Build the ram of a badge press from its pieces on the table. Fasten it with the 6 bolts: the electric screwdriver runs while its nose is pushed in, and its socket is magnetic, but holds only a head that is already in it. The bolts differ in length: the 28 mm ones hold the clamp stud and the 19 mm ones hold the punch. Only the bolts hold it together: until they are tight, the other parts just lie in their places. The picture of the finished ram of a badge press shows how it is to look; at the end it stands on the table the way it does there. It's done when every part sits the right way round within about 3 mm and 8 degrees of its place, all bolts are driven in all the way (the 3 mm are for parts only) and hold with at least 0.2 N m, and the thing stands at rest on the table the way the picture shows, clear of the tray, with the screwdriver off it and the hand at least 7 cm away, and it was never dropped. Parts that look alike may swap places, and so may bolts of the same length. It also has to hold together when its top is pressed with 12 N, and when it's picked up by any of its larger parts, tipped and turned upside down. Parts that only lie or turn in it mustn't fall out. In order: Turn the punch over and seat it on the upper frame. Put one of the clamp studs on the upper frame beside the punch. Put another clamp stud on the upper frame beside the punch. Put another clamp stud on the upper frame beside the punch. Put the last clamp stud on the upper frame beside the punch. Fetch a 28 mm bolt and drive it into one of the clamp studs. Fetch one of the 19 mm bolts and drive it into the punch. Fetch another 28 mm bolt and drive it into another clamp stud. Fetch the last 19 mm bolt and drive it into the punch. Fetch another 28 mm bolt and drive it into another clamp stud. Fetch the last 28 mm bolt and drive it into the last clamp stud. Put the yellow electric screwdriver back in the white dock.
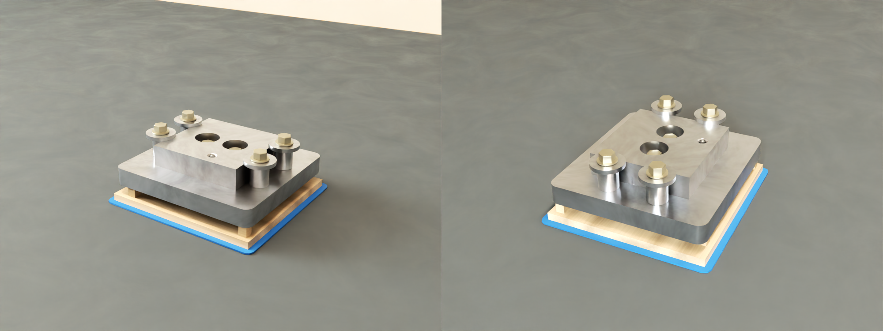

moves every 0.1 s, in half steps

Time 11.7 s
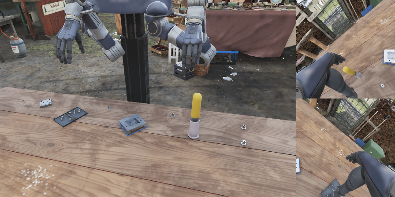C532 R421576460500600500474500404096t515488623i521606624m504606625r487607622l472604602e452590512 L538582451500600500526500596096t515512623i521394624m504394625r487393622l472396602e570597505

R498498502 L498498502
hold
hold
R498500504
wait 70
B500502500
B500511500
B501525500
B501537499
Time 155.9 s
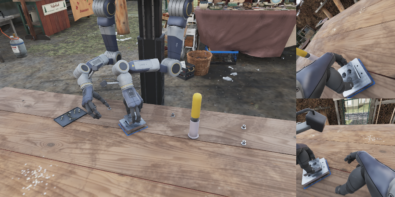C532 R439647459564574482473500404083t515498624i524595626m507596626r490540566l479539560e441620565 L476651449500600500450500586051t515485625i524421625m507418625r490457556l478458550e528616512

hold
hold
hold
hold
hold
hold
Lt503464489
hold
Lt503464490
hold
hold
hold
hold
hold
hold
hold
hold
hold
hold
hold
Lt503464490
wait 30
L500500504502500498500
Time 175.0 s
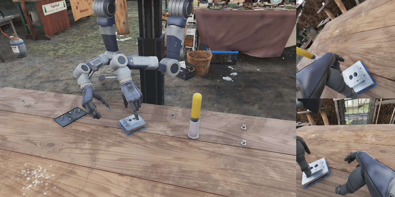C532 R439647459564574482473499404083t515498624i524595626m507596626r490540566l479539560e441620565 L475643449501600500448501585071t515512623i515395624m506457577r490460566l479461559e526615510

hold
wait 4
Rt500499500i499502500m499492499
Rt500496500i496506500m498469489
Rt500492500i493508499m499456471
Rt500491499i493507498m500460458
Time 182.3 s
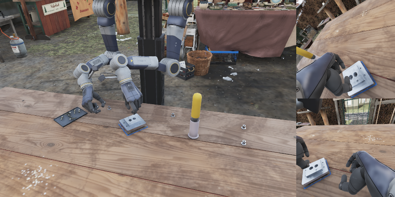C532 R439647459564575482473500404014t517526606i517568608m506543574r490541566l479539559e441620565 L475643449501600500448501585014t517473607i517432608m507456574r490460566l479461560e526615510

R501498512501498508500
R501498524504496520500
R503500542506492532500
R503504558507490541500
R504508570510488549500
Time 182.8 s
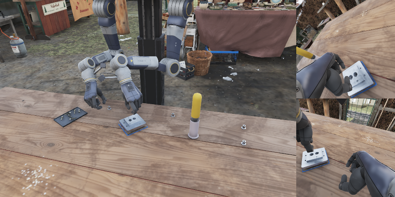C532 R438648468547588488479498402014t517526606i517568608m506543574r490541566l479539560e444619571 L475643449501600500448500585014t517473607i517432608m507456574r490460566l479461560e526615510

R504514572510488553500e535486554
R504522570510488553500
R501528560509490545500
R501530546506490536500
R499524530505494524500
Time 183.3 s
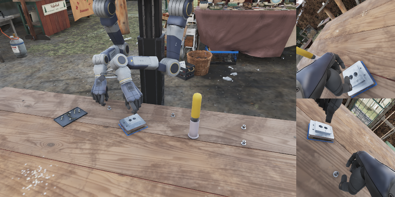C532 R437655486504600499490499400014t517526606i517568608m506543574r490541566l479539560e452615587 L476643449501600500448500585014t517473607i517432608m507456574r490460566l479461560e526615510

R500518516503498512500
R501510508
hold
hold
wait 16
R504502500
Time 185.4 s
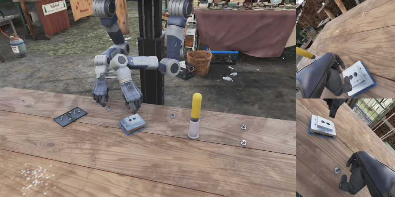C532 R437657487501600500491500400014t517526606i517568608m506543574r490541566l479539560e453614589 L475643449501600500448500585014t517473607i517432608m507456574r490460566l479461560e526615510

R510506499
R514514500
R518522502
R514524500
R508524501
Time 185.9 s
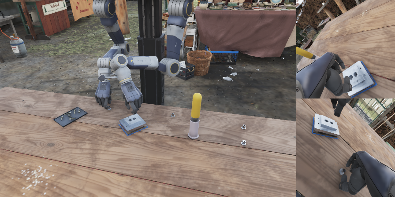C532 R440662487501600500490500400014t517526606i517568608m506543574r490541566l479539560e453613589 L476643449501600500448501585014t517473607i517432608m507456574r490460566l479461560e526615510

R502520502
R500512502
R500506500
hold
hold
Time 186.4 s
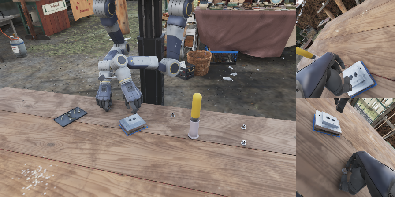C532 R440665487501600500491500400014t517526606i517568608m506543574r490541566l479539560e453613589 L475643449501600500448500585014t517473607i517432608m507456574r490460566l479461560e526615510

Rt500505500i500495500
hold
Ri501495500
hold
Rt500501500
Rt500498500
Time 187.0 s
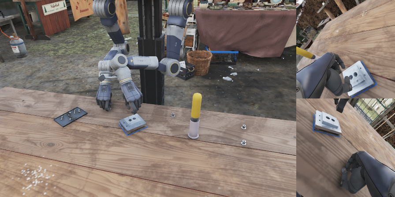C532 R440665487501600500490500400006t517532606i518562608m506543574r490541566l479539560e453613589 L475643449501600500448500585014t517473607i517432608m507456574r490460566l479461560e526615510

Rt500500499i500496498m500500499r500500499l500500499
Rt500502499i500495498m500500497r500500497l500500497
Rt500502499i500496499
Rt500502500i500497500m500500497r500500497l500500497
Rt500502500i500497500m500500497r500500497l500500498
